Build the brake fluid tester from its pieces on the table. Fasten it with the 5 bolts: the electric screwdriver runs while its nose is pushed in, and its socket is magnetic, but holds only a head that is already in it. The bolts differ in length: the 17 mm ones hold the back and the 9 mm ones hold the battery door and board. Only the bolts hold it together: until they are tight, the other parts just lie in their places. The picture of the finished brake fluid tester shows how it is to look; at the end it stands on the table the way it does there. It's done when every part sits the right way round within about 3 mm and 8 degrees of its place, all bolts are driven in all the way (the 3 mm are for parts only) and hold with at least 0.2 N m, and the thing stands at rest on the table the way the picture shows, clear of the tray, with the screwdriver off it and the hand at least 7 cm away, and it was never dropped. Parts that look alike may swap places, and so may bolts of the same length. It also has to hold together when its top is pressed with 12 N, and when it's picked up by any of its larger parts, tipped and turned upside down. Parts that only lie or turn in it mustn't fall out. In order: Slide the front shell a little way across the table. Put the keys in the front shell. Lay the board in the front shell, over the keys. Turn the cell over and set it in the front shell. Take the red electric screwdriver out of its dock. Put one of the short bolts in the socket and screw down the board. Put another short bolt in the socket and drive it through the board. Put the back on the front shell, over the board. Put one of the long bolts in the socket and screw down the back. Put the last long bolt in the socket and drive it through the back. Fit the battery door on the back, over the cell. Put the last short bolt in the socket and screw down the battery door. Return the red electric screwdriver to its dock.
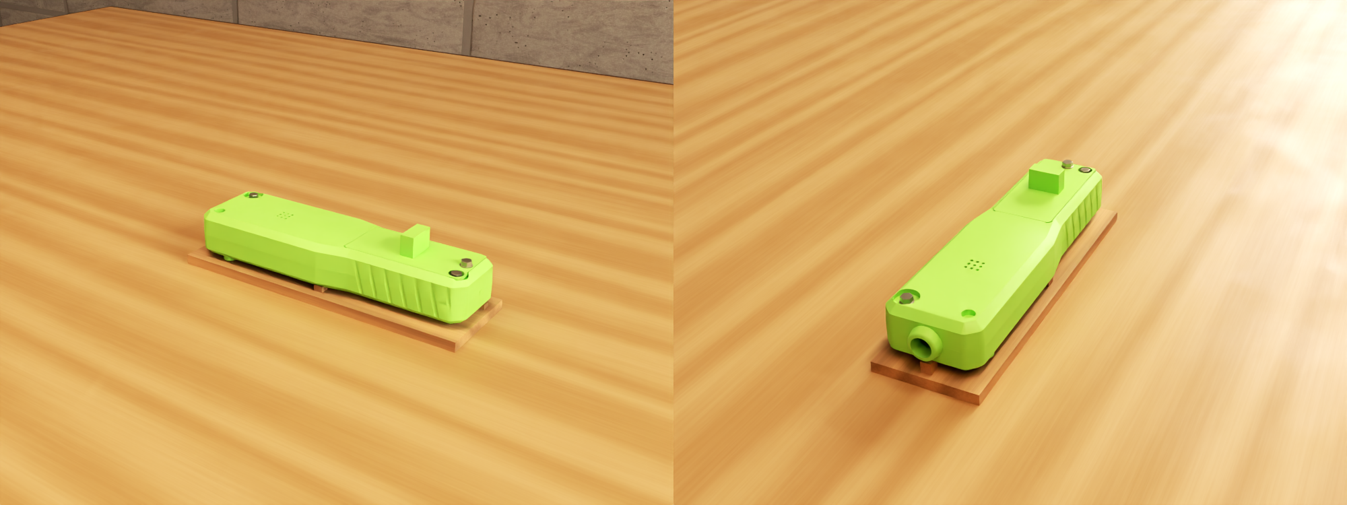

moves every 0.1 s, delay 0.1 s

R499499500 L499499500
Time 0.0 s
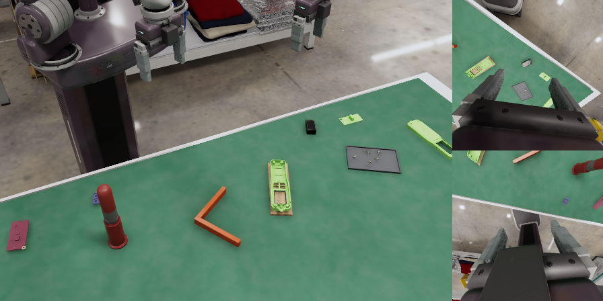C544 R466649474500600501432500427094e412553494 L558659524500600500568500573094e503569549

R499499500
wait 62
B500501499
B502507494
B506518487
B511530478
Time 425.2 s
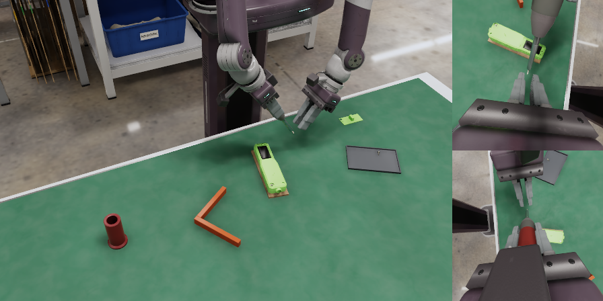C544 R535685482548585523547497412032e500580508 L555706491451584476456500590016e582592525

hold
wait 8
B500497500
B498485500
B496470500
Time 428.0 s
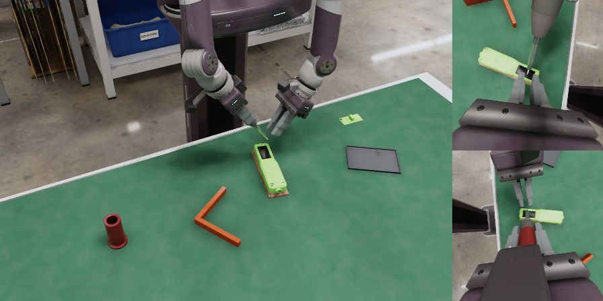C544 R516685475548585523547497412032e481580501 L535706484451584476456500590016e563592518

hold
hold
hold
hold
hold
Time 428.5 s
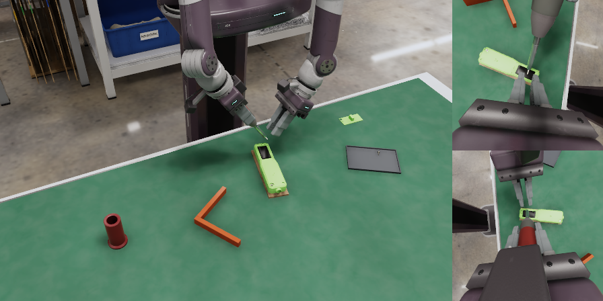C544 R516685475548585523547497412032e481580501 L535706484451584476456500590016e563592518

hold
hold
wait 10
R501498502500500501500
R501496504501501503500
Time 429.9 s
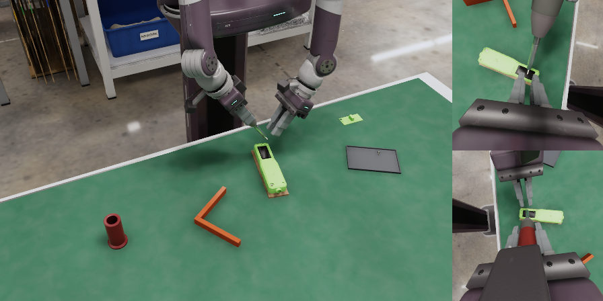C544 R516685475548585523547498412032e481580501 L535706484451584476456500590016e563592518

R501495507502501507500 L500500499
R502493509502502510500 L500501496499499501484
R503493511502503514500 L499503491498498503500
R505492513502504518500 L499504485497497504500
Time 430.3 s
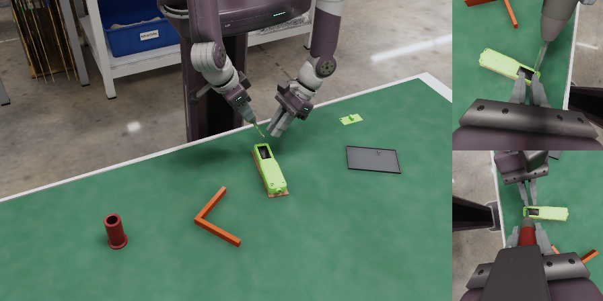C544 R517684478538589524544505411032e484577503 L535707483450583475455500589000e563592518

R508494514500505520500 L499507477496496506500
R512495514496506520500 L499509471494495508500
R516497513493507518500 L499510468493494509500
R520500513490507515500 L500509466492493510500
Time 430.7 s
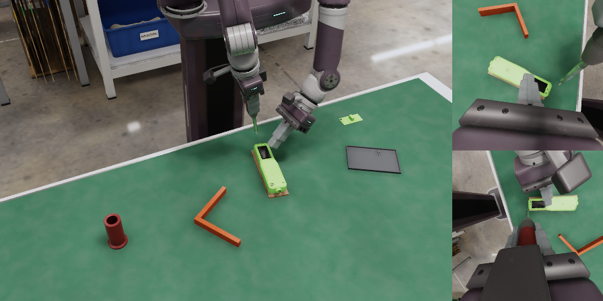C544 R520682483513597520534515407032e492571508 L534711472444576467450501587000e565600515

R521504513489507511500 L500507467492493511500
R521506512490506507500 L500505470492494512500
R518507509492505504500 L500504476493494511500
R514508507494503501500 L500502481494495509500
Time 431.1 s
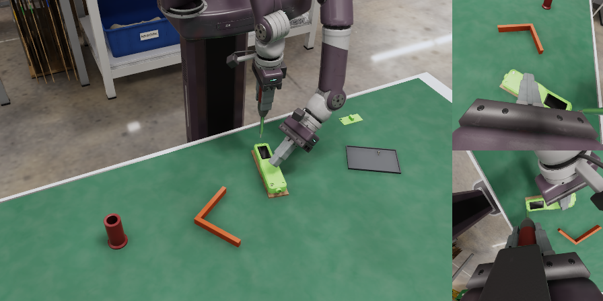C544 R529685488498600505524505403032e502570514 L534714459436563455443501582000e567613513

R509507505497502500500 L501500488495497506500
R503505504499501500500 L501499494496498504500
L501498497
hold
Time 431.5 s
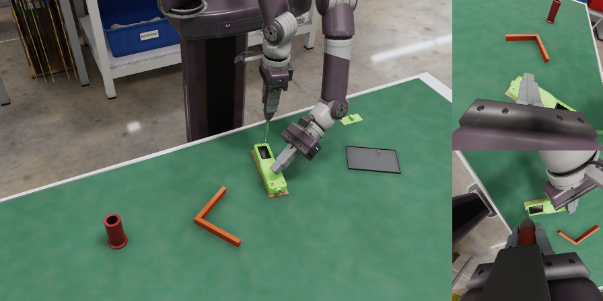C544 R532688489497600500521501402032e506572516 L534715454433555449440500580000e569620513

hold
hold
R500499501
hold
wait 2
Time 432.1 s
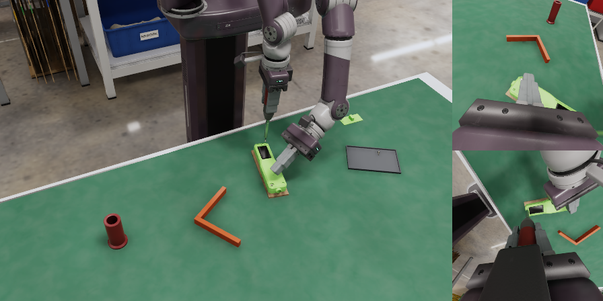C544 R532688489497600501522501402032e506572516 L534715454433554449439501580000e569621513

hold
hold
hold
hold
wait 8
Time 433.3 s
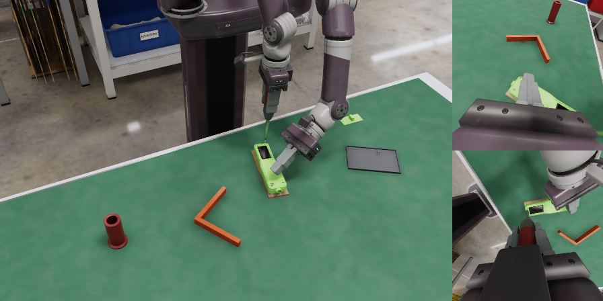C544 R532688489497600501522501402032e506572516 L534715454433554449439501580000e569621513

hold
hold
hold
hold
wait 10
